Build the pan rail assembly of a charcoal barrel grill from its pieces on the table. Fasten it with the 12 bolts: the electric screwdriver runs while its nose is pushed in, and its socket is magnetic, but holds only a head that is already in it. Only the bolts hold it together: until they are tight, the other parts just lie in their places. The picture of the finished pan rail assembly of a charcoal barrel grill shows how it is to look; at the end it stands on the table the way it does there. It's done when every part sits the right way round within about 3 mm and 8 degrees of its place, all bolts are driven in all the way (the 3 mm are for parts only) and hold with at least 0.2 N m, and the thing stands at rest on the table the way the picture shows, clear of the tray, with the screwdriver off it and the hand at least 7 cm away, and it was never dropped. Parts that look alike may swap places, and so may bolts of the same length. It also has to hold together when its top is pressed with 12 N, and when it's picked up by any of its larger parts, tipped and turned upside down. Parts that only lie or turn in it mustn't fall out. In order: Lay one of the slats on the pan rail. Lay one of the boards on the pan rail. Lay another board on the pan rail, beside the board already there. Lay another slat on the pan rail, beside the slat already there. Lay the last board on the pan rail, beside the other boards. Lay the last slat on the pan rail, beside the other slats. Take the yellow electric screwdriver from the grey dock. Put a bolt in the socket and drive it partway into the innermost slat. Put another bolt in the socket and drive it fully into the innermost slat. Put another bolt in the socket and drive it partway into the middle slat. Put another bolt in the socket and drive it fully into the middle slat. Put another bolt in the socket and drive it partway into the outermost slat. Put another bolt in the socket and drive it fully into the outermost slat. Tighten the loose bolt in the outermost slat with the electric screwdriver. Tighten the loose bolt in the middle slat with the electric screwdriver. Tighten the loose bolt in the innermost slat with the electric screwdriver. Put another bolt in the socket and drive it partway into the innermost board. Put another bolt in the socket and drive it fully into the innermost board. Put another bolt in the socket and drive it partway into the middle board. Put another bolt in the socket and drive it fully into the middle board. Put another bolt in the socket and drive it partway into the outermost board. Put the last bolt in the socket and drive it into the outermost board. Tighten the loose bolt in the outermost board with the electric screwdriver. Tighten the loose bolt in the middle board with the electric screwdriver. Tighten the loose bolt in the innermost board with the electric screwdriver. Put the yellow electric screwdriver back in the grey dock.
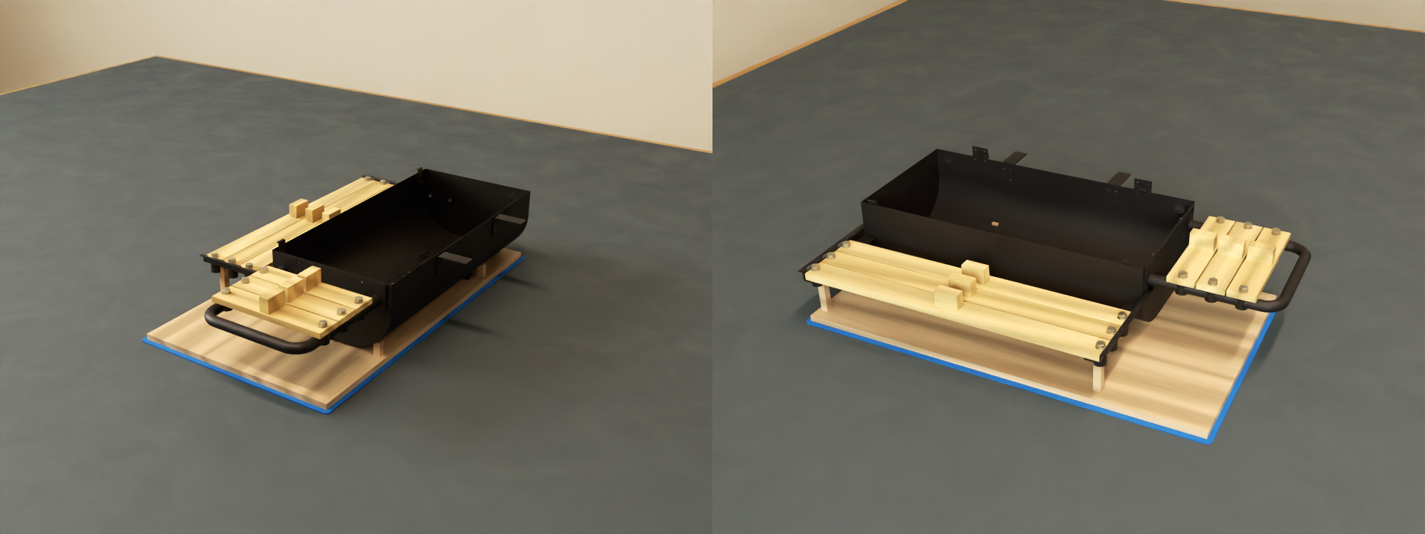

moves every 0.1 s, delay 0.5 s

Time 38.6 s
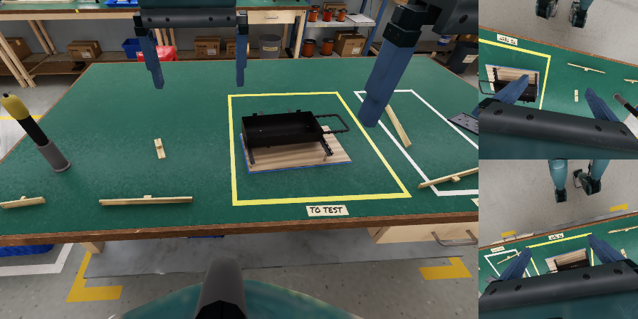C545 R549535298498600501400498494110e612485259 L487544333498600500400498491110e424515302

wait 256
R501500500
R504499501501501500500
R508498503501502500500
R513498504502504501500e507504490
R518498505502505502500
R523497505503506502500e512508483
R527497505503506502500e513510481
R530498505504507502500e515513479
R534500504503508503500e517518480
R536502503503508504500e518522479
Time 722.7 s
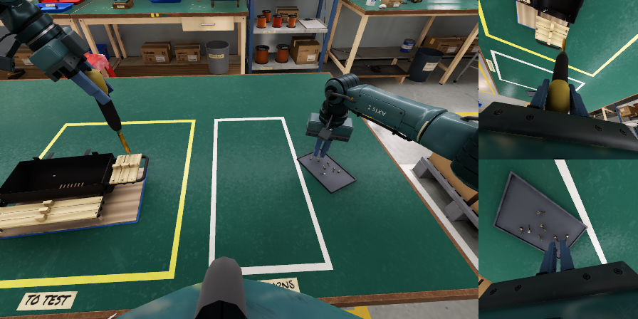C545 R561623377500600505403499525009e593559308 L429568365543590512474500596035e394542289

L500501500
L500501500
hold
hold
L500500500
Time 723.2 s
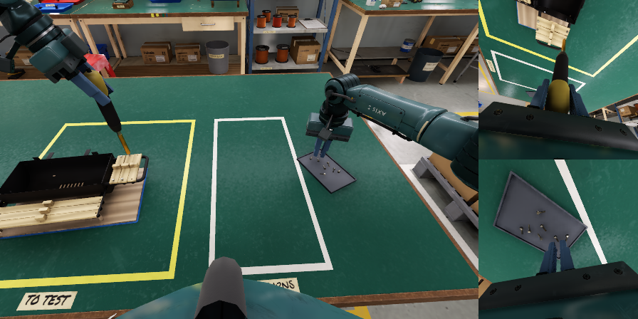C545 R561623377500600505403499525009e593559308 L429568364543590512474500596035e393542288

hold
L500501500
L500501500
L500502500
hold
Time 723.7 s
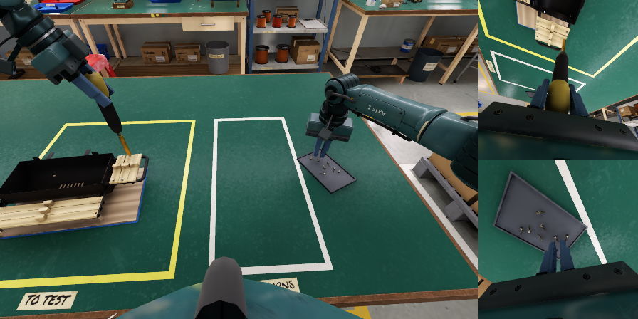C545 R561622377500600505403499525009e593559308 L429569364543590512474500596035e393542288

L500499500
hold
hold
hold
hold
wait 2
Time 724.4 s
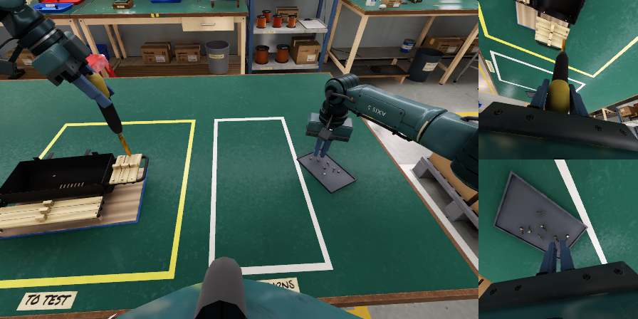C545 R561623377500600505403499525009e593559308 L429570364543590512474500596035e393543288

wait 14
L499500500
L497500500
L496500499
L496500499
L498499499
L500499499
L502500499
L503500500
L503499501
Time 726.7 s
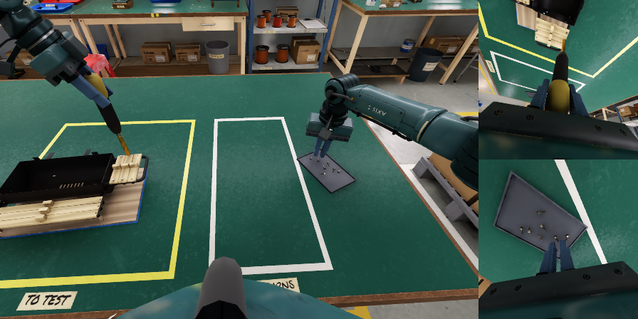C545 R561623377500600505403499525009e593559308 L428570364543589512474500596035e393543288

L503499501
hold
hold
hold
hold
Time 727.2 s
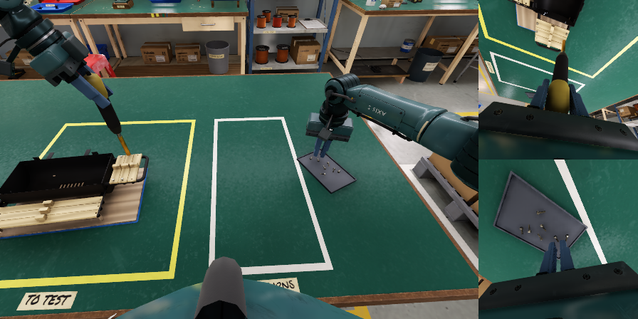C545 R561622377500600505403499525009e593559308 L428570364542590512474499596035e393543288

hold
hold
hold
hold
hold
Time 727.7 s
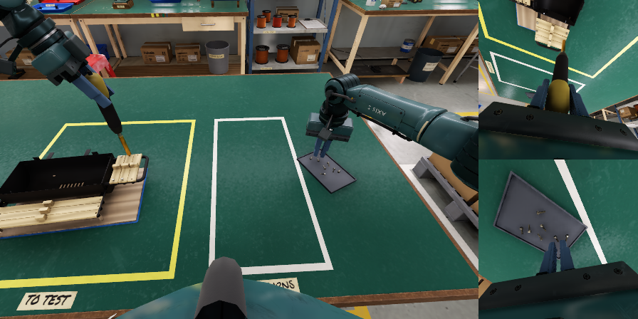C545 R561622377500600505403499525009e593559308 L429570364542590512474500596035e393543288

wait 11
L501500500
L501500499
L500500499
L499500499
L498500499
hold
L499500500
L499500500
hold
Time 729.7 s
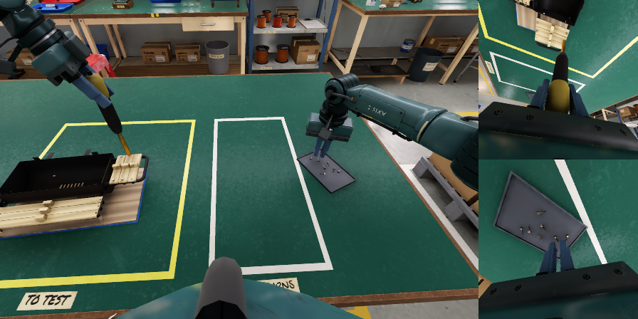C545 R561622377500600505403499525009e593559308 L429570364542590512474499596035e393543288

hold
hold
hold
hold
hold
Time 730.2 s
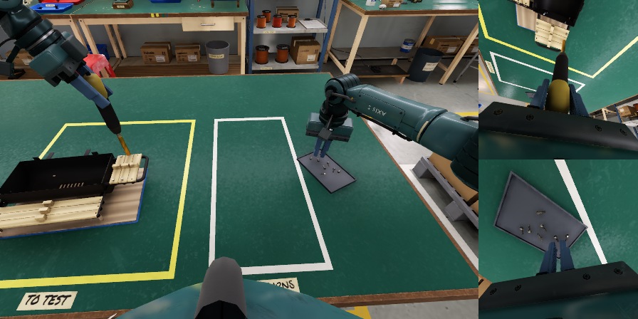C545 R561622377500600505403499525009e593559308 L428570364543590512474499596035e392543288

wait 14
L500503500
L501505500
hold
L501504500
hold
hold
hold
hold
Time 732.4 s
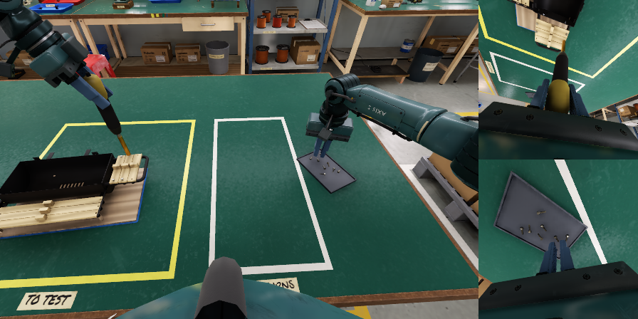C545 R561622377500600505403498525009e593559308 L428570364543590512474499596035e392543288

L500501501
L500499501
hold
hold
hold
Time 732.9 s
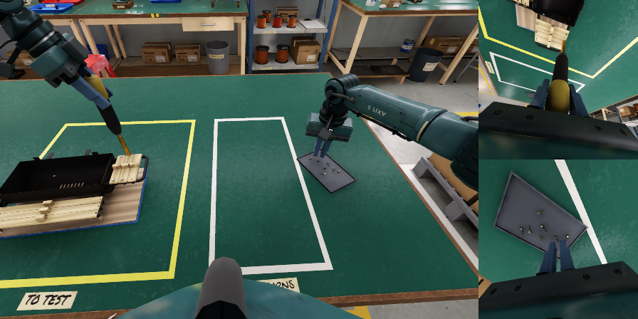C545 R561622377500600505403498525009e593559308 L428570364543590512474499596035e392543288

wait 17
L500504500
L500505500
L500505500
hold
hold
